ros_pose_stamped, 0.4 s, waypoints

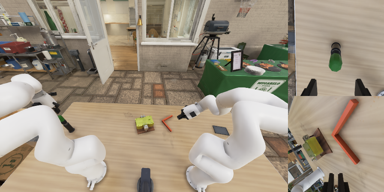R 441 -284 138, -11 77 -63, -33 -63 -71, 6. L 339 683 281, 0 1 -100, 12 -99 -1, 60. Camera -76 4 816, 75 4 -66, 5 -100 0
right_pose: {position: {x: 0.4406, y: -0.2836, z: 0.1378}, orientation: {x: -0.893, y: 0.126, z: 0.121, w: 0.414}}
right_gripper: {position: 0.0060}
left_pose: {position: {x: 0.3390, y: 0.6829, z: 0.2811}, orientation: {x: -0.998, y: -0.060, z: 0.001, w: 0.003}}
left_gripper: {position: 0.0596}

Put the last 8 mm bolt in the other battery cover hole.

right_pose: {position: {x: 0.4500, y: -0.2133, z: 0.1439}, orientation: {x: -0.861, y: -0.107, z: -0.004, w: 0.498}}
right_gripper: {position: 0.0003}
left_pose: {position: {x: 0.3391, y: 0.6829, z: 0.2820}, orientation: {x: -0.998, y: -0.060, z: 0.001, w: 0.003}}
